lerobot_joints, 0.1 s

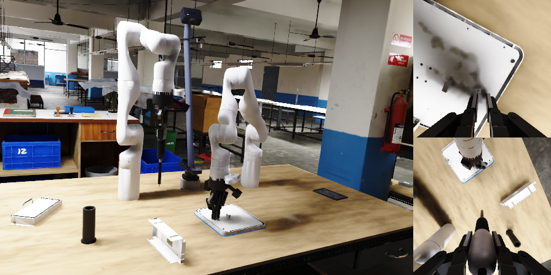R joints 8 -4 3 104 -1 80 54, 341 -299 344, 0 1 -100, 86 -50 -1, 34. L joints 56 49 12 83 -11 49 -70, 420 -89 45, 0 0 -100, 49 -87 0, 14. Camera 1456 -725 551, -86 47 -18, 47 88 8
{"right_j1.pos": 8.0, "right_j2.pos": -3.9, "right_j3.pos": 2.6, "right_j4.pos": 103.6, "right_j5.pos": -0.6, "right_j6.pos": 80.3, "right_j7.pos": 54.4, "right_grip.pos": 40, "left_j1.pos": 55.9, "left_j2.pos": 49.1, "left_j3.pos": 11.6, "left_j4.pos": 83.0, "left_j5.pos": -11.4, "left_j6.pos": 49.0, "left_j7.pos": -69.9, "left_grip.pos": 16}

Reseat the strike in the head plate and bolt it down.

{"right_j1.pos": 8.0, "right_j2.pos": -3.9, "right_j3.pos": 2.6, "right_j4.pos": 103.4, "right_j5.pos": -0.6, "right_j6.pos": 80.4, "right_j7.pos": 54.4, "right_grip.pos": 0, "left_j1.pos": 55.8, "left_j2.pos": 49.4, "left_j3.pos": 11.6, "left_j4.pos": 83.0, "left_j5.pos": -11.5, "left_j6.pos": 48.8, "left_j7.pos": -69.9, "left_grip.pos": 0}
